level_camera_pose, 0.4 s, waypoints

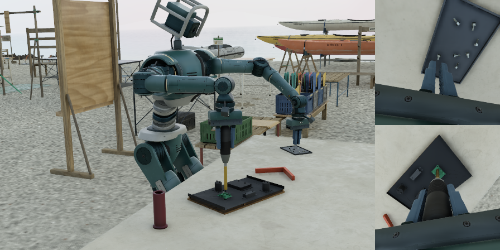R 120 405 1605, 0 100 0, -99 0 -16, 36. L 534 583 2329, -3 100 6, -91 0 -41, 9. Base. Camera 1379, -1 20 98, 100 3 0
R530601651500600500401500484036 L633646832497600506409500459009 B500500500

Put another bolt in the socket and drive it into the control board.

R529604650500600499401500485000
